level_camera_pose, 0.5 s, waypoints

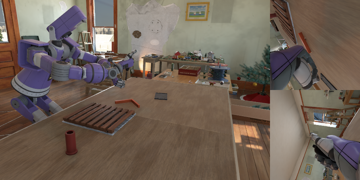R -40 138 1297, 3 -50 87, 100 2 -2, 0, tips 66 95 79, 21 34 77, 5 29 64, -11 28 61. L -65 397 1425, 92 37 12, 5 -42 91, 0, tips 18 -40 107, 19 -52 108, 7 -45 63, -10 -43 56. Base. Camera 1237, 1 29 96, 100 -2 0
R490534574503450587600502498000t500500500i500500500m500500500r500500500 L484599606592537512505458591000t500500500i500500500m500500500r500500500 B500500500

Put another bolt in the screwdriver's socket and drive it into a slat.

R500534599503433574600508504000t498501500i500500496m500502497r500501498 L484599606592537512505458591001t501484490i504515488m500501500r500501500
